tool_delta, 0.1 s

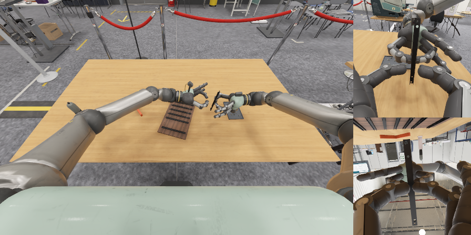R 208 495 444, -99 14 0, 0 -2 -100, 3, tips 0 -13 129, 23 78 145, 0 8 131, -23 78 145. L 172 477 451, 99 11 -5, -5 0 -100, 16, tips 0 18 129, 23 -101 131, 0 -16 131, -23 -102 129. Base. Head 0 55. Camera 634, 0 82 57, 100 0 0

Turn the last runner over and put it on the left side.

R500498507500496499497t500504498i500501500m500493496r500500500 L500500500500500500501t500501500i500498498m500500500r500500500 B500500500
